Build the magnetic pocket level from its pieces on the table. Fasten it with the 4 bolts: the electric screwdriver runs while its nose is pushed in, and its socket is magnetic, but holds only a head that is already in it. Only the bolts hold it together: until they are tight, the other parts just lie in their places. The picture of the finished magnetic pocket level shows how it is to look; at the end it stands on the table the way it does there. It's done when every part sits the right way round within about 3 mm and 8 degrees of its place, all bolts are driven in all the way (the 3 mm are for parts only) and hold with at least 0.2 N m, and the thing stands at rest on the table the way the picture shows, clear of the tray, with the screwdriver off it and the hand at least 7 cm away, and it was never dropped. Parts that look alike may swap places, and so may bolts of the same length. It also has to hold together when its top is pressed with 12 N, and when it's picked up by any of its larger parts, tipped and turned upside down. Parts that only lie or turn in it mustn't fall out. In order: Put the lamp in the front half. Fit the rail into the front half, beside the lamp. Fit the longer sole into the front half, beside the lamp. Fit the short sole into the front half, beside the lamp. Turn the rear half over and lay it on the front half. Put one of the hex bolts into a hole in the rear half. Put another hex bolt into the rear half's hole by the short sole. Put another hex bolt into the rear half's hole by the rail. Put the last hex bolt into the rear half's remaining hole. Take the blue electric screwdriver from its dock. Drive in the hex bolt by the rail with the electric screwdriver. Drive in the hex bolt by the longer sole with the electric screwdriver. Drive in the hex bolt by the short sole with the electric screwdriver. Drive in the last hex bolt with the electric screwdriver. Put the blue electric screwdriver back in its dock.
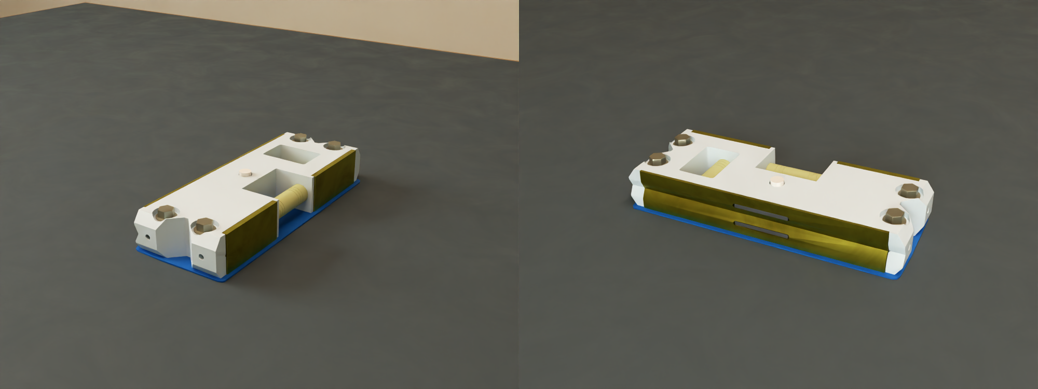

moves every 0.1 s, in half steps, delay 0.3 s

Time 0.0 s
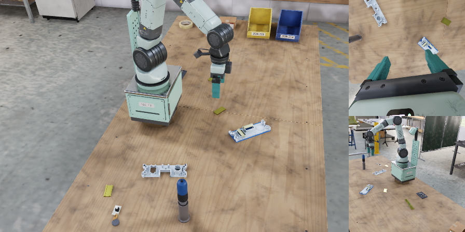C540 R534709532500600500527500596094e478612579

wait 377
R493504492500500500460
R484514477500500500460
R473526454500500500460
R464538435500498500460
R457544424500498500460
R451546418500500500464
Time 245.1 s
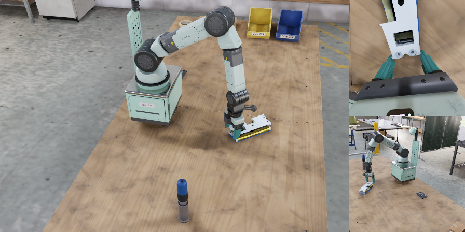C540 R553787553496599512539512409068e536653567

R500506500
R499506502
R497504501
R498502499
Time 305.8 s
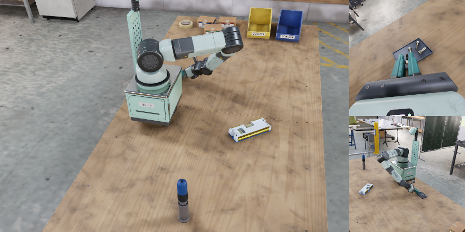C540 R498787683436554554570511571013e553689606

R593492468467518509500
R585492457468518507500
R585494441466518506500
R583496430466520506500
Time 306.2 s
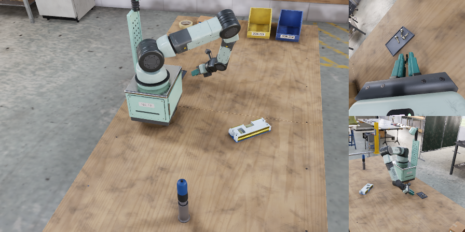C540 R516785678438562549576530558013e549678612

R576498426468520507500
R571498421469520505500
R568496415467520504500
R560494413468520502500
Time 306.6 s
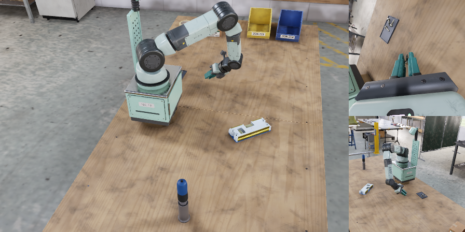C540 R536784663442571540581547535013e546669615

R551496416470522503500
R548496414468522502500
R545494415469522501500
R543494411470524499500
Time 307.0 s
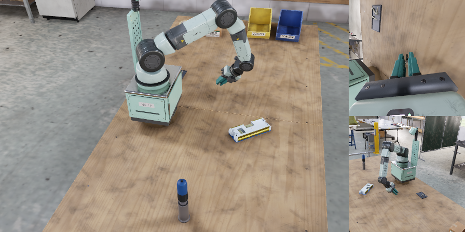C540 R548783647445577533583554513013e545666613

R542496409470524499500
R541496410469524501500
R538496418472524500500
R540496424471524497500
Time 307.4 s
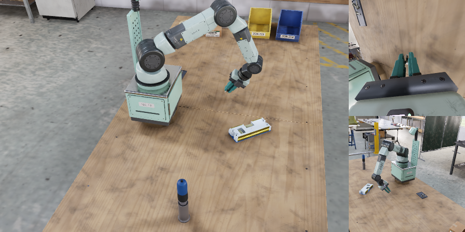C540 R558782628450583525583554485013e544664611

R541492426471526497500
R542492427471526497500
R542496427473526496500
R544496428474526494500
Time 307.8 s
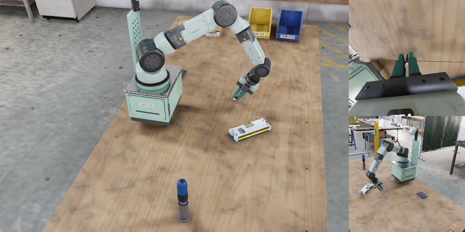C540 R566781610454588515578548459013e545664610

R545496431474526494500
R552494431474528494500
R556492436475526492500
R559492435475526492500
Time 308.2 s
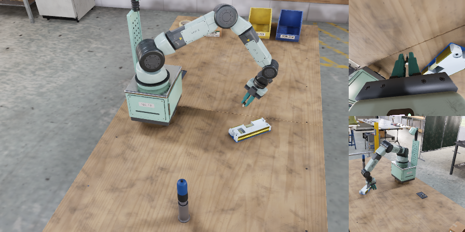C540 R577779593460591504567533433013e547668609

R563490432476528490500
R557492438476528490500
R551496449477526489500
R541510457482520492500
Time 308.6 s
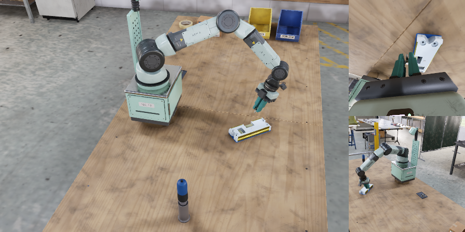C540 R588778580464593496554517418013e549672607

R531524467491510495500
R517530482497504498500
R508528493
R501518498
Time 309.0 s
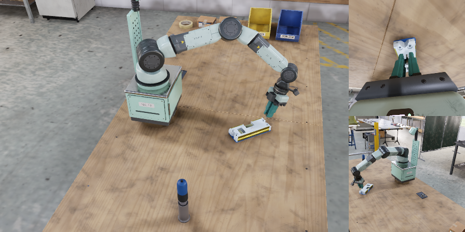C540 R598778569468594488540502408013e551680604

hold
R499500502
hold
hold
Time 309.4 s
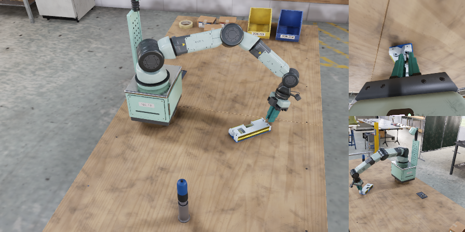C540 R600783568469594487539500408013e553687602

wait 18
R500502500
R500504500
R497506501
R497508501499498502500
R499510502
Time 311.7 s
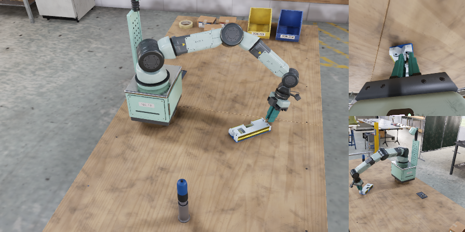C540 R600783568469594487539500408013e553686602

R499510502
R497508501
R497508501
R500508500
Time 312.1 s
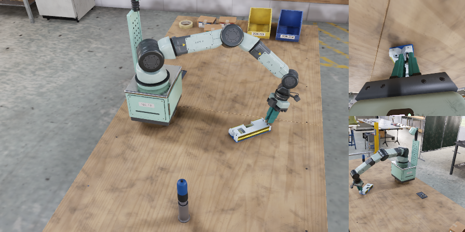C540 R599785568468594487540500408013e553688602

R500500500
hold
hold
hold
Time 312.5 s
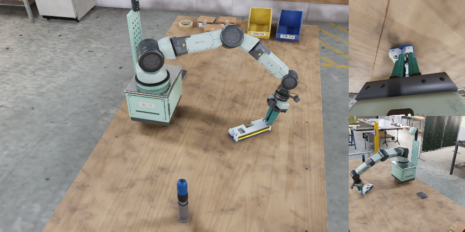C540 R599786568468594487540500408013e553688602

hold
hold
hold
hold
R499502502
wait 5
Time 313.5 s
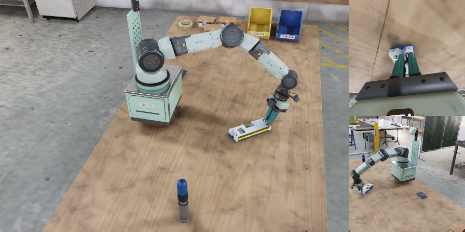C540 R599786568468594486540500408013e553688602

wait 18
R501502498
hold
R504502498
hold
R503502499
hold
hold
